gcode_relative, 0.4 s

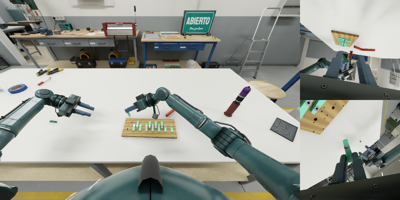R 493 118 134, 0 86 -51, -84 28 46, 12. L 494 330 118, 0 -86 -50, 100 -3 5, 32. Base. Head 0 42. Camera 113 0 546, 74 0 -67, 0 -100 0

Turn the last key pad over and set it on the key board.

T1 G91 G1 X2.0 Y-1.0 Z-21.8 A-19.6 B11.6 C-14.2 S0.0
T2 G91 G1 X1.8 Y75.2 Z-15.7 A17.0 B-1.0 C-1.2 S32.2
